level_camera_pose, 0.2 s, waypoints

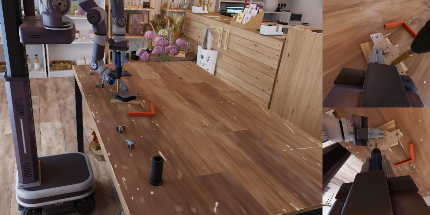R -196 456 1588, 0 100 0, 99 0 -15, 33. L -159 615 1630, 79 47 -39, -45 0 -90, 4. Base. Camera 1426, 3 40 91, 100 -7 0
R451614647500600500599500485033 L460654657579547461455500410004 B500500500

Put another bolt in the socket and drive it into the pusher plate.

R451612647500600500599500485024 L459651658579548461455500410009
